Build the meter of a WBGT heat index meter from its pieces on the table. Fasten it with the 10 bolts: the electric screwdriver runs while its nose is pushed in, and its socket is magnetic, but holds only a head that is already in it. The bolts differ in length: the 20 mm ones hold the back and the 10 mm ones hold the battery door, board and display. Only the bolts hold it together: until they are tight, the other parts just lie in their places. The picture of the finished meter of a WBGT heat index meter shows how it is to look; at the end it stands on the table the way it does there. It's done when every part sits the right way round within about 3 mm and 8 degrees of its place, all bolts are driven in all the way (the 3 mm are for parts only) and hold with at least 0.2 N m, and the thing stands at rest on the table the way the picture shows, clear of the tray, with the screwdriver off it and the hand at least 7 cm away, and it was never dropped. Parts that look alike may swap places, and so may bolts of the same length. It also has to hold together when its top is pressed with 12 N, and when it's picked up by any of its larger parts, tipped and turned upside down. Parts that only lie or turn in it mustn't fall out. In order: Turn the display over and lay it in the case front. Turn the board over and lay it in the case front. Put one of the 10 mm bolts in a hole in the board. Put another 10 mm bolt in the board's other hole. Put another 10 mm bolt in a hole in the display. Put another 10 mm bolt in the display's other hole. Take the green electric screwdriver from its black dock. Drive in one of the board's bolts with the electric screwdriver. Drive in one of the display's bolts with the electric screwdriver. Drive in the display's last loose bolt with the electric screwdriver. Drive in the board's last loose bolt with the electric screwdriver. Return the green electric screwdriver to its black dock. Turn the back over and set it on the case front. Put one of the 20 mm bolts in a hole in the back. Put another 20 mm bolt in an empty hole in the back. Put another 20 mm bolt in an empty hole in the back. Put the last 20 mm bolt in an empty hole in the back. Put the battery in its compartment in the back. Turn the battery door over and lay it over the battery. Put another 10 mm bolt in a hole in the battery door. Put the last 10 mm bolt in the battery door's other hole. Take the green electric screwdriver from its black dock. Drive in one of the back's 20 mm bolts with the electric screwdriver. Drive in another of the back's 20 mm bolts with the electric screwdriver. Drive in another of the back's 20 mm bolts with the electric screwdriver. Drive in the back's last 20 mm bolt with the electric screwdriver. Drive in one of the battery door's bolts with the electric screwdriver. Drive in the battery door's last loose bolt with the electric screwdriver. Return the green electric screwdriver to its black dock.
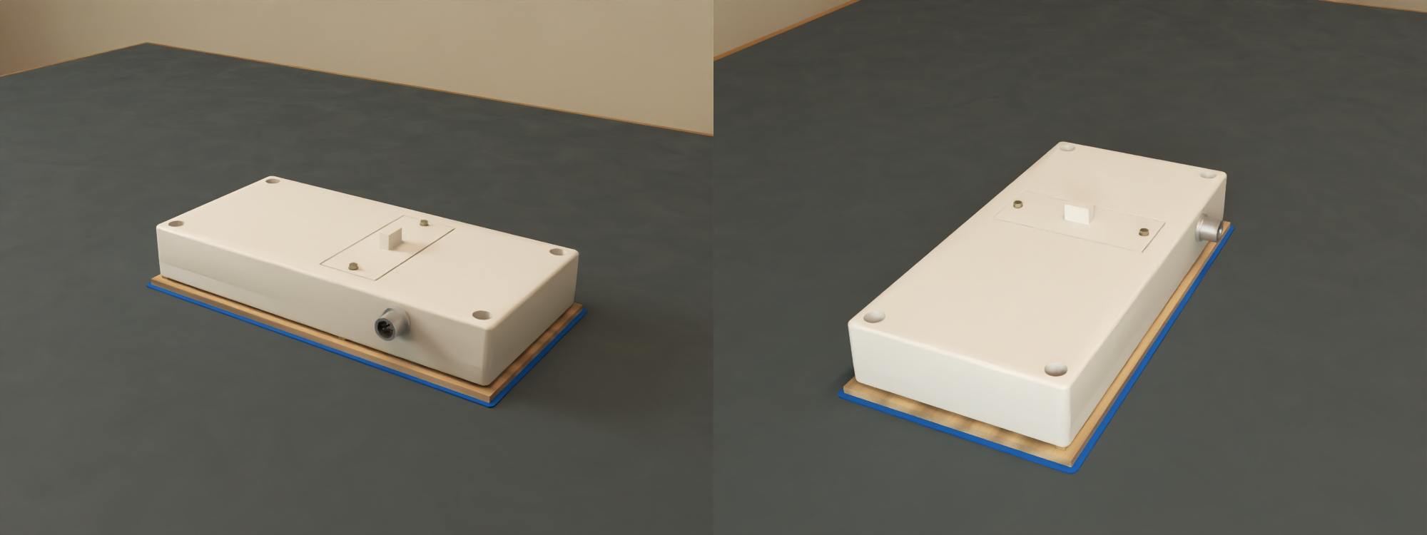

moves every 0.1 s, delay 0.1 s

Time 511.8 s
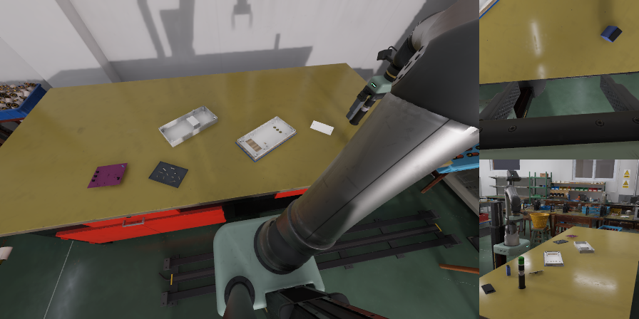C556 R607594359500600500599500516110e553522287

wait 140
R501500500500500500460
R508505501502501499460
R517511503505503498460
R528518505508506497478
R537523506510508496500
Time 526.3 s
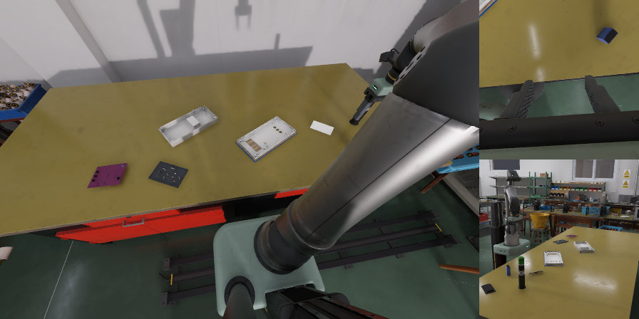C556 R611596359501600504599498514055e554523287

R542527505511508496500
R543527505512508497500
R544527505513508497500
R544528505513508496500
R543527505513508497500
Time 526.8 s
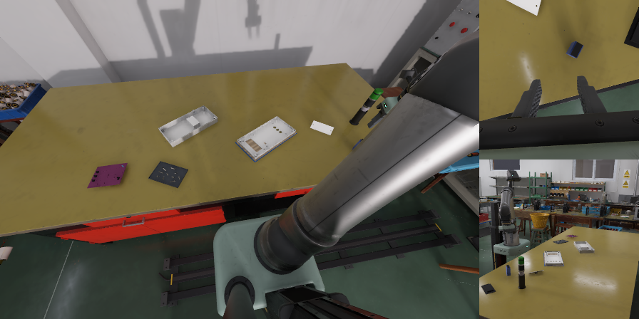C556 R636612363510596525599491496048e566527291

R543526505514508498500
R544525505514508498500
R544525505513508497500
R544525505513507498500
R543525505514507499500
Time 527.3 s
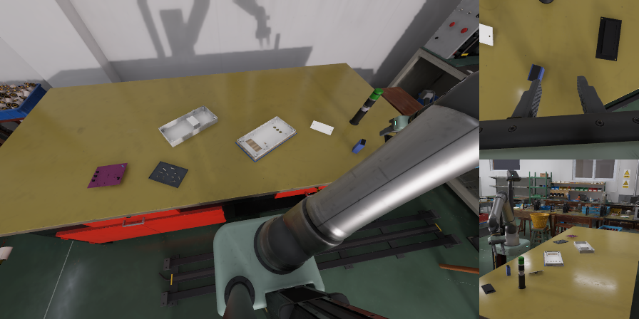C556 R659626365519587545597490479048e584537291

R543525505515507499500
R542525505514507499500
R542525505514506500500
R540526506513505500500
R534526507511505500500
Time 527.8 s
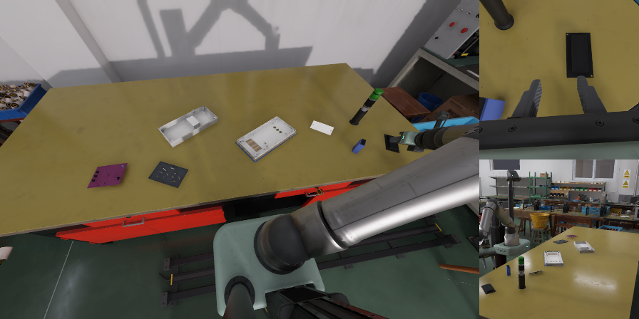C556 R680638367525575562594496467048e601550285

R523525509507503499500
R514524509504501499500
R509522510
R505514506501501500500
hold
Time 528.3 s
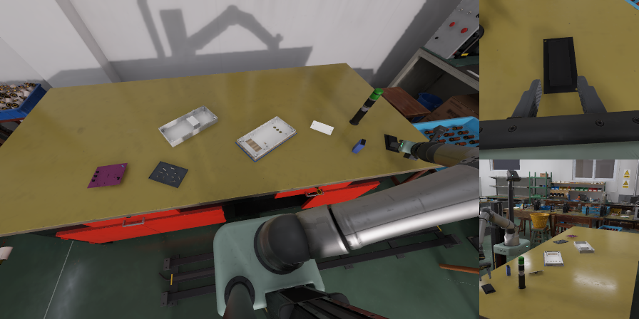C556 R692653372528567569592500462048e615568283

hold
hold
hold
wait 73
R501501501
R502504505
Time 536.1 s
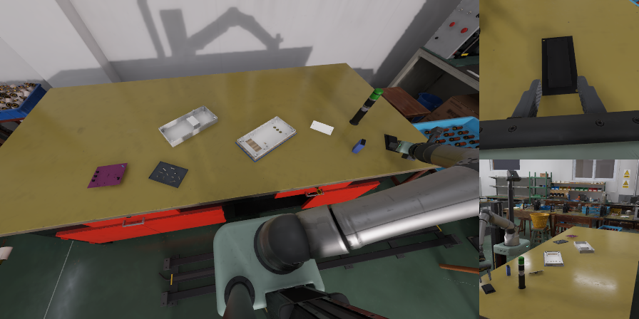C556 R692653372529567569592500461048e615568283

R504507509
R504509510
R504508508
R503507507
R502505505
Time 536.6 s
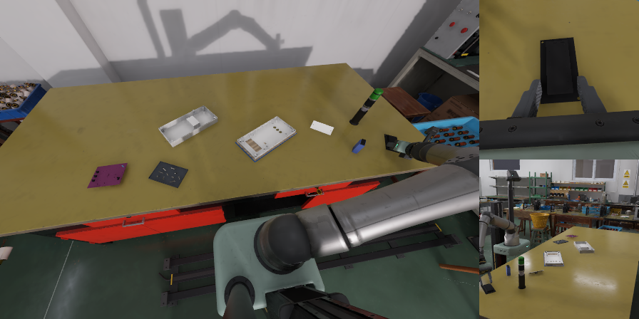C556 R694657376529567569592500461048e616572287

hold
R501500500
R500499500500500500497
R500500500
R500500500500500500497
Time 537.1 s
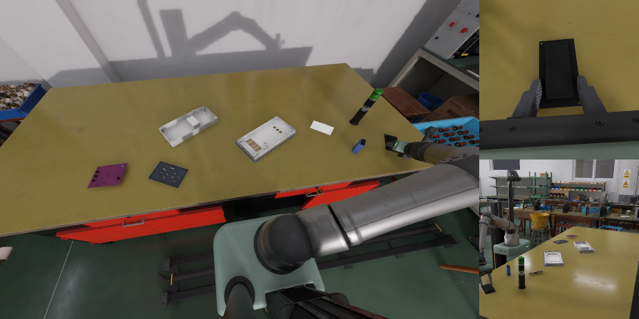C556 R695658377529567569592500461045e616574288

hold
R500500500500500500497
hold
R500500500500500500497
hold
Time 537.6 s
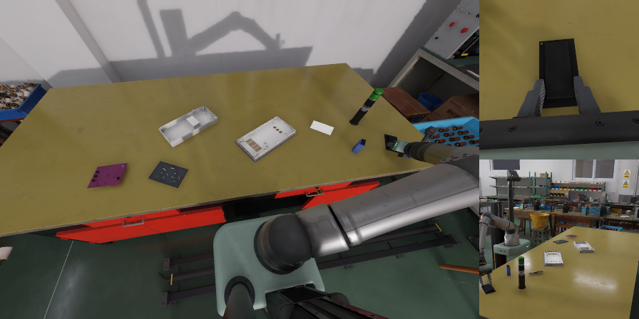C556 R695658377529567569592500461039e617574288

R500500500500500500497
hold
R500500500500500500497
hold
hold
R500500500500500500497
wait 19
R500492500
R500482500501500501500
R500473501503505505500
R501470502506510510500
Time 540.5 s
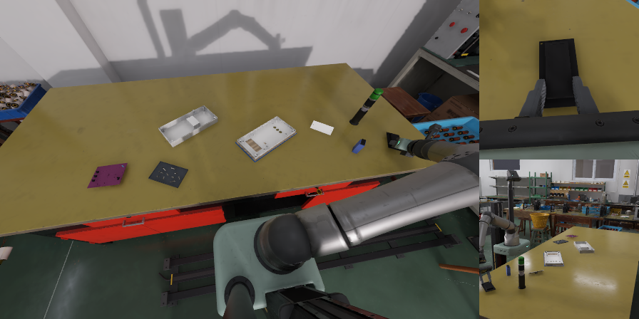C556 R695653377529566569592502460036e615572288

R500476504510516516500
R502487503513520522500
R502493503515522524500
R502493504515522524500
R501492504515521525500
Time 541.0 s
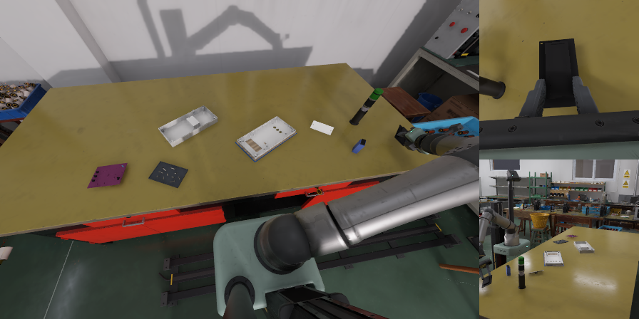C556 R695644378530561573565543437036e612567289

R501492504515521525500
R502492503515520525500
R501493503515520526500
R501493503515519526500
R501492504516519526500
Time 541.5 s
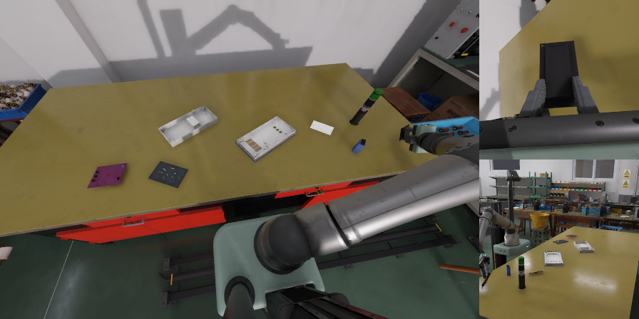C556 R696640380531555578508580440036e612566289

R502493503516518527500
R501493503515518527500
R502492503515517527500
R502492504516517527500
R502493503516516528500
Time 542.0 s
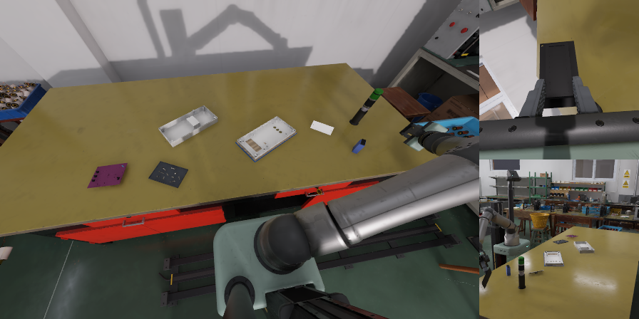C556 R697636382532548582449582473036e612566289

R500492503516515528500
R501492503516515528500
R502493503516515529500
R502493503516514529500
R502493503515513529500
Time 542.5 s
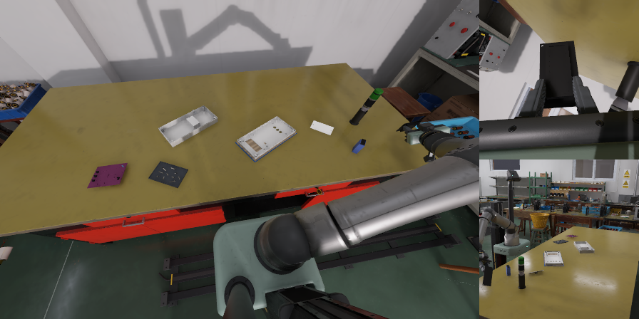C556 R697633384533540586411543514036e612566288

R502500503514512526500
R501510503512510522500
R501518501508506515500
R500521501504503507500
R500516501
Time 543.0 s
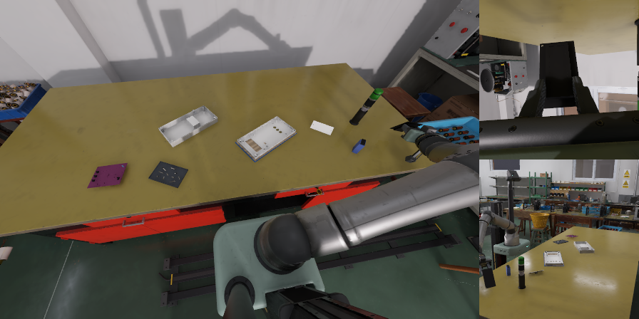C556 R697637385533535588406501535036e615570288

hold
hold
hold
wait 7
R500503500
R500509500500500501500
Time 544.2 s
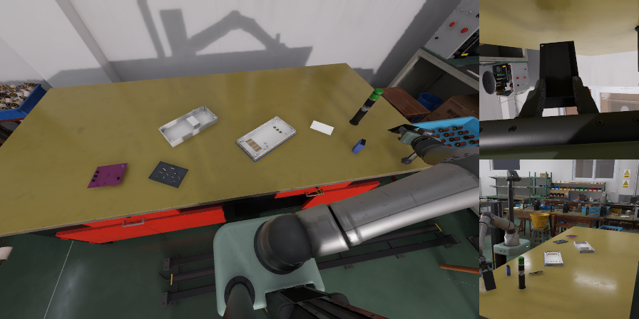C556 R697640386533535588407500536036e616573288

R500514500499500501500
R500513500
R500508500500500500507
hold
hold
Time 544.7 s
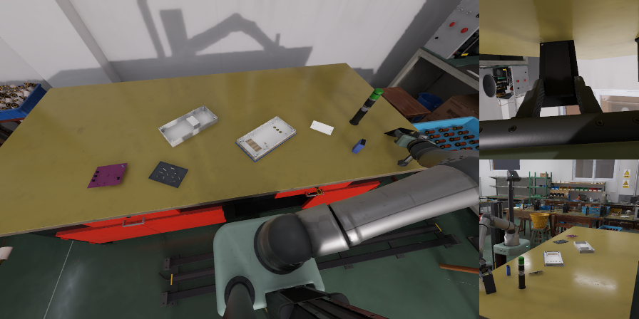C556 R697645386533535587407500535043e617576288

hold
R499502498498500501500
R496505493492500503500
R494508488488500504500
R494509487486500505500
R495513485485500506500
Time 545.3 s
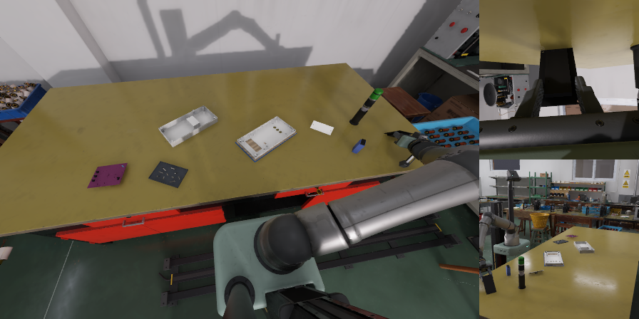C556 R696647383532545583406500535043e615572290

R494515485485500506500
R495516484486500505500
R494518486488500504500
R495517487492500503500
R496512489496500502500
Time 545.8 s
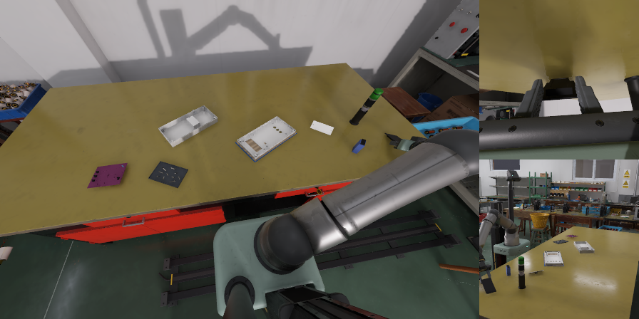C556 R692656374526569568407500535043e609568300

R497508491
R497504491
R496502492
R496500492
R498498492
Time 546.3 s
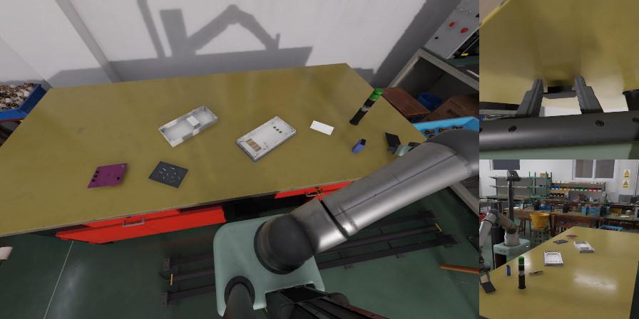C556 R690659369525571566406500535043e609566297

R497492490
R496485491
R497479491
R498482493
R499490497
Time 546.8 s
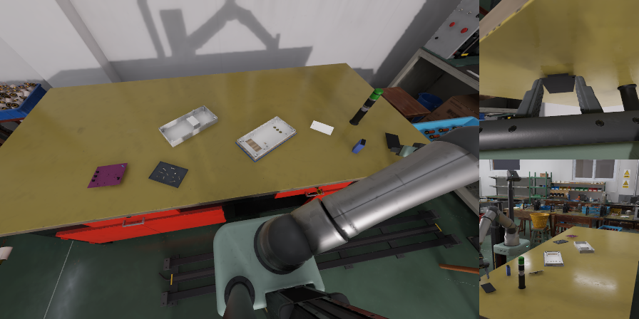C556 R689653364525571566407500535043e607561295

hold
hold
hold
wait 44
B500499500
B500491500
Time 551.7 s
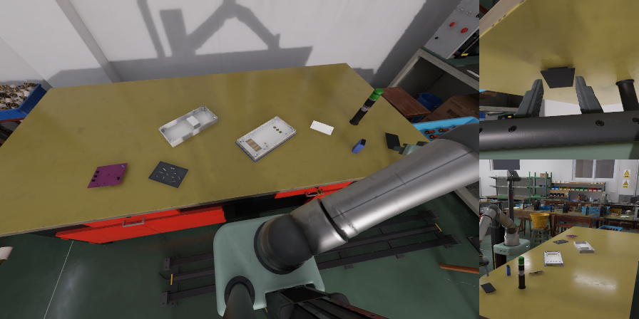C556 R688651363525571566407500535043e606559295

R500500500 B500478500
B500463500
B500452500
B500445500
B500441500
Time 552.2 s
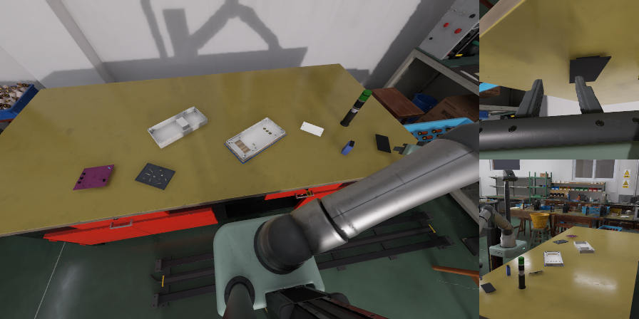C556 R688651363525571566407500536043e603559294

R500500500 B500442500
B500446500
B500455500
B500467500
B500482500
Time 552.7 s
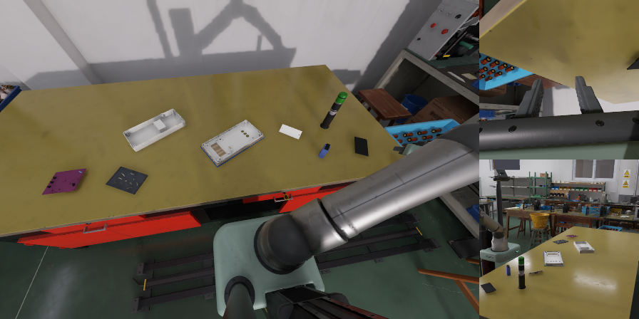C556 R688651363525571566406499535043e603559294

hold
hold
hold
hold
hold
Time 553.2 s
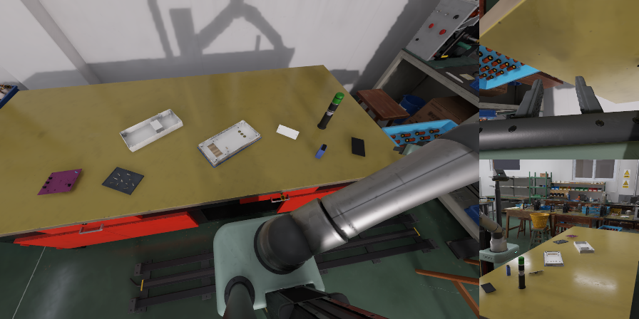C556 R688651363525571566406500535043e606559295

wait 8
R498500501499500500529
R490499503495500502500
R479497507490500504500
R467493512483499506500
R459490515479499508500
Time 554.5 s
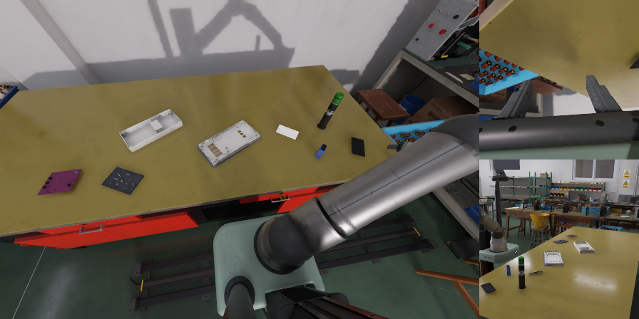C556 R684650365522576561406499535072e601556299

R456490516476500509500
R456490514475500509500
R455489514475500508500
R456491512476500508500
R463502510480500507500
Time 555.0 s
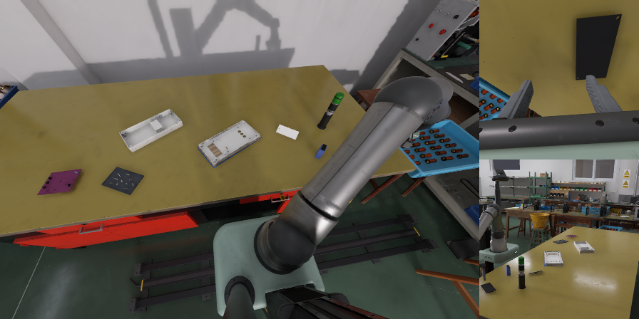C556 R658643373507598519406500535072e579554325

R473513507485500505500
R485520503491500504500
R494522501496500502500
R499514500
hold
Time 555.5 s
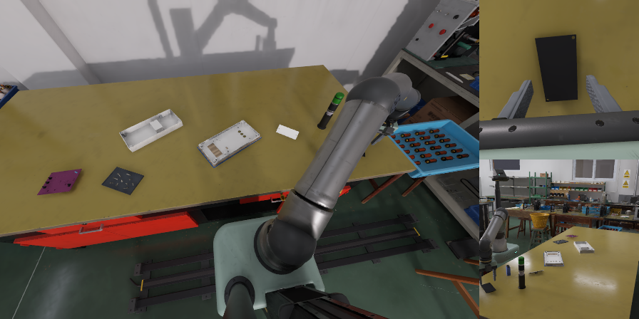C556 R648650376500600500406500535072e576560332

hold
R500500500
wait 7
R500504500
R500510500
R500514500
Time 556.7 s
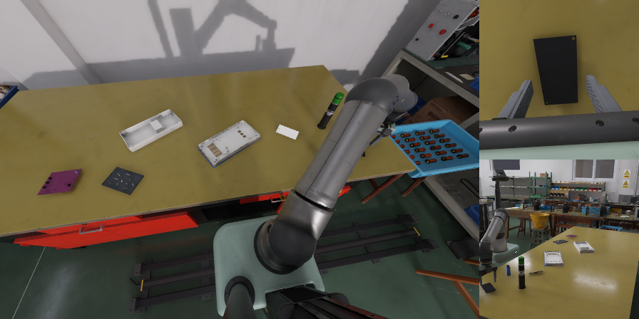C556 R648652376500600500406500535072e577561332

R500514499
R500512499
R500509499
R499506500
hold
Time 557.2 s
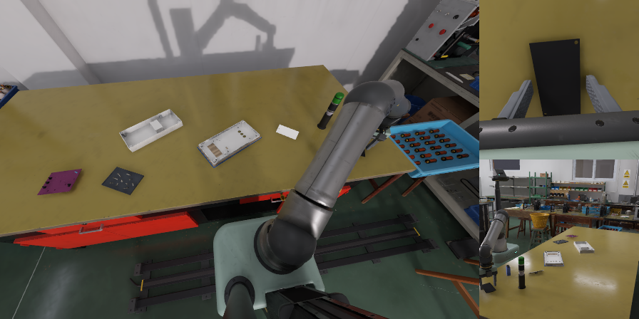C556 R648659376500600500406500535072e578563333

hold
R501500500500500500460
R501500500500500500460
R500500500500500500460
R499500500500500500490
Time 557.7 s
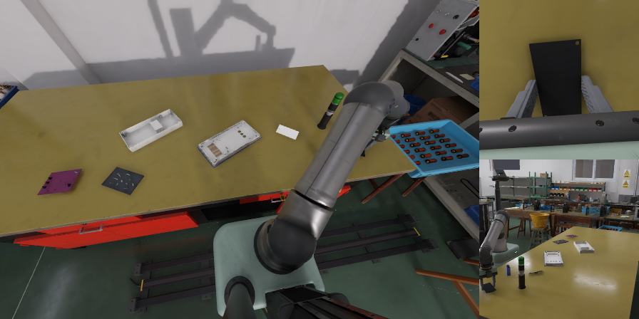C556 R648660376500600500406500535058e578564334

R500500500500500500490
R500500500500500500490
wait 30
R500494500
R500485500
R494476500500496500500
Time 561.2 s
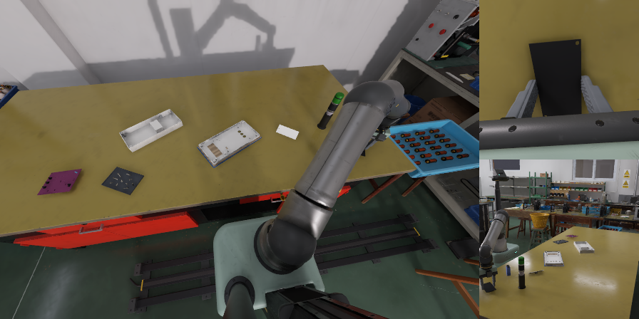C556 R648658376500600500406500535058e578563333

R483470500500489500500
R470472500500481500500
R460481499499473500500
R453488498499468501500
R450488498499467501500
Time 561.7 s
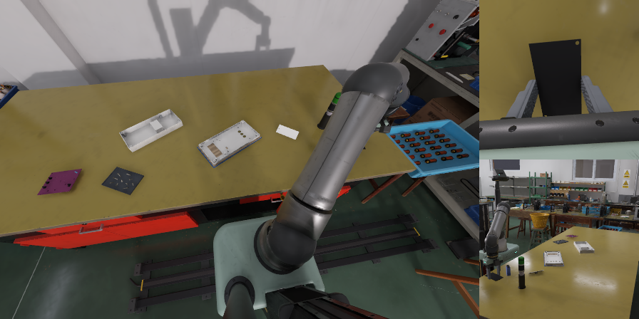C556 R631645375500600500400500494058e565547327

R449488498499467501500
R450489498499467501500
R451489498500467501500e482478478
R450490498500467501500
R450490497499467501500
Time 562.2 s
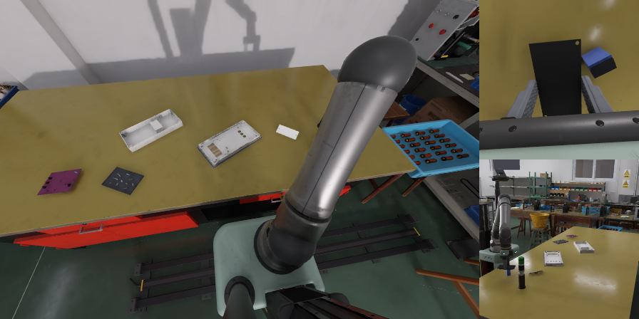C556 R606639374500600499419499441058e555536318

R449491498499466501500
R449492498499466501500
R449494499500466501500
R448496499500466501500
R447497498499467502500
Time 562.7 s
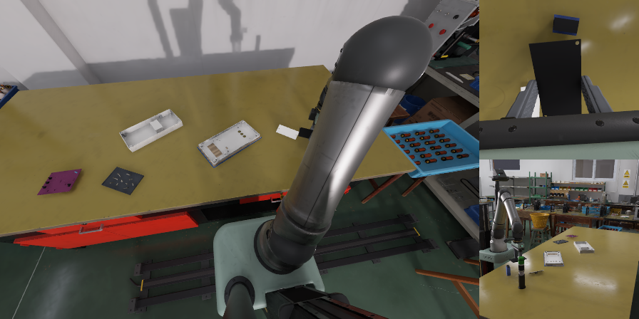C556 R576635373500600498479498402058e544527306

R447499497499467502500
R449500498500466501500
R450500498500466501500
R450500498500467502500
R449499497500466502500
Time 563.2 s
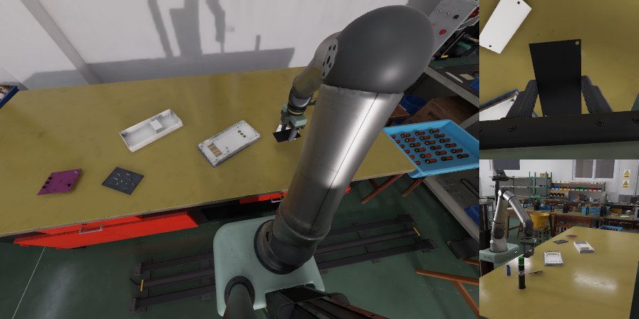C556 R547635372499600497542498409058e537524301

R449498497500466501500
R449500498500466501500
R450503499500467502500
R450504499500467502500
R449505498500466502500
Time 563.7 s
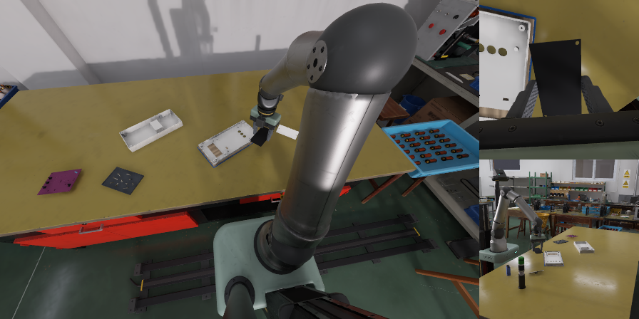C556 R522635372499600497585499448058e533524300

R448505498500466502500
R449506497500467502500e494505513
R449507497500467502500
R450507499501467502500
R449508499501466502500
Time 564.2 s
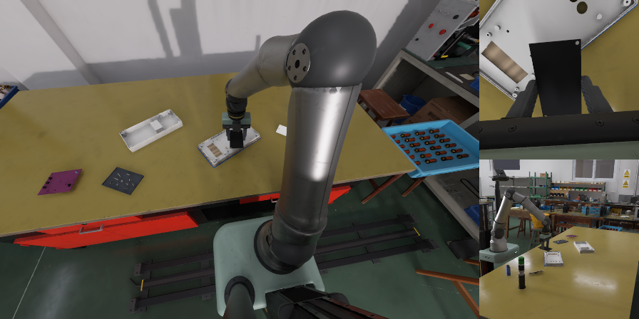C556 R494638371498600495599502510058e528527307

R451509499501466502500
R457513500500471502500
R466519500500477502500
R478523499500486501500
R490523499501494501500
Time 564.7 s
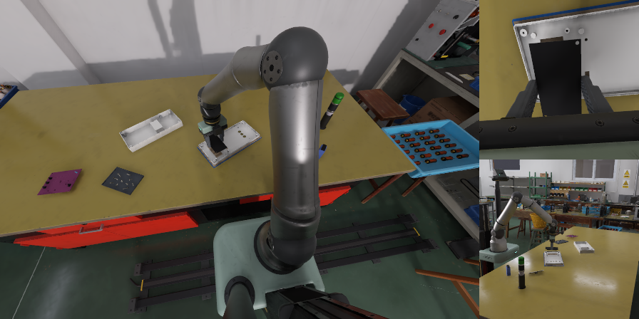C556 R470646371497600495580505560058e521534318

R498520500
R500516500
R499510500
R500504500
hold
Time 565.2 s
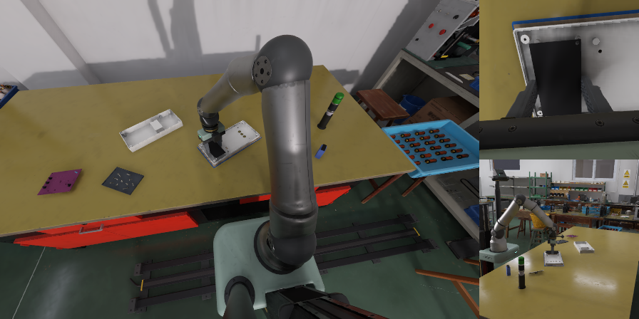C556 R469655371497600495578505562058e518538323

hold
hold
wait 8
R500502500
R500503500
R500503500
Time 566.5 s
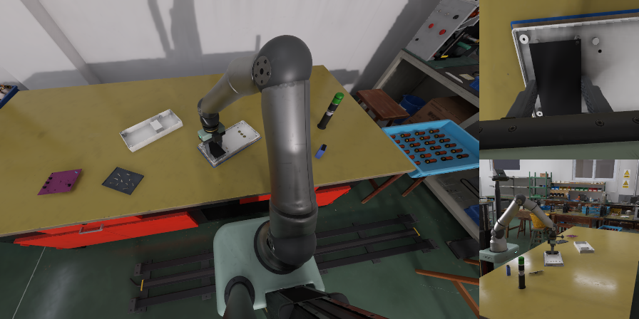C556 R469656371497600495578505562058e518538323

R500503500
R500503500
R500503500
R500502500
R500502500
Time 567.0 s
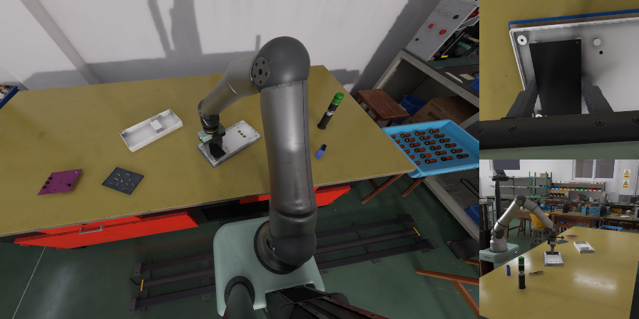C556 R469657371497600495578505562058e518539324

R500503500
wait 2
R500502500
hold
R500502501
R500502503
R500503505
R501503505
R501502504
hold
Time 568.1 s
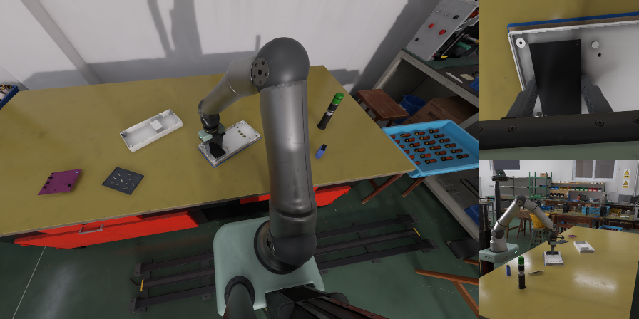C556 R469657372497600495578505562058e518539325

R501502504501501499500
R501503504502501498500
R501503504504500498500
R501503504504500498500
R501503504504500498500
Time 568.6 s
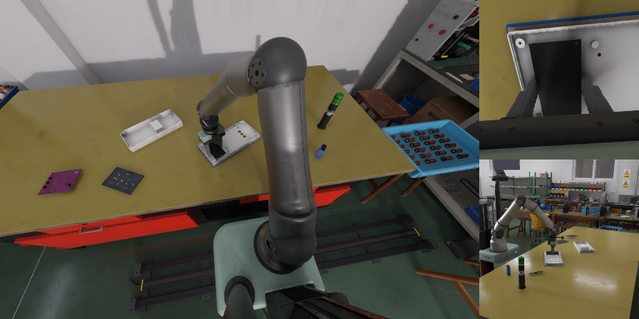C556 R469657372499600498579502562058e516539324

R501502504
R501502503502500500500
R500502502
R500502501
R500502501501500500500
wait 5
Re484497490
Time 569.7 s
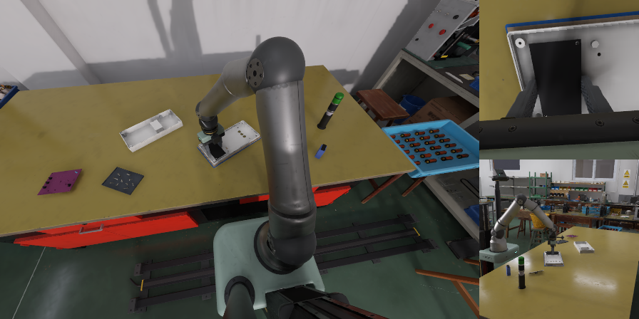C556 R469658371500600499579500562058e515538323

hold
hold
hold
hold
R500503501501500500514
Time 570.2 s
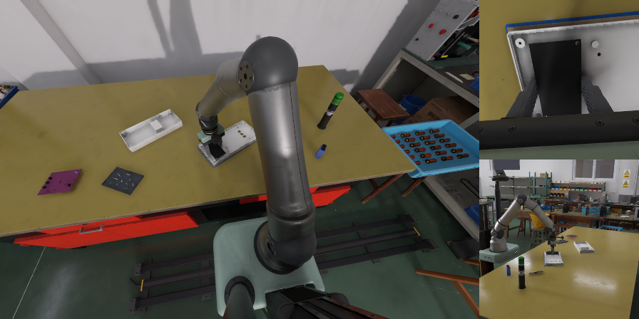C556 R469657371500600499579500562058e512538321

R500503501501500500507
hold
hold
hold
hold
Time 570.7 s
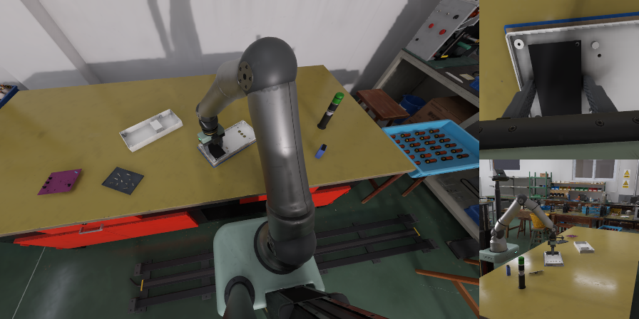C556 R469658372500600500579500562065e511538321

R500498500
R500494500
R500489500
R501482501
R501478501
R500478500
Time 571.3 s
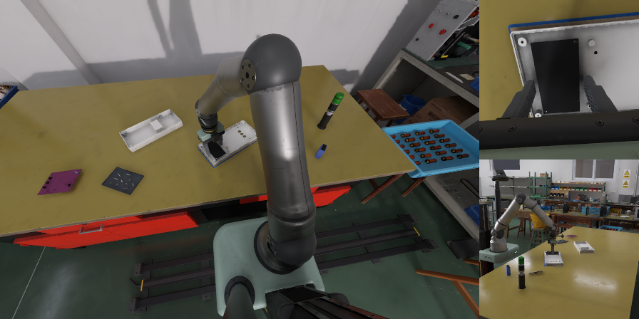C556 R469653372500600500579500562065e513536318

R500482500
R500490501
hold
hold
R500500500
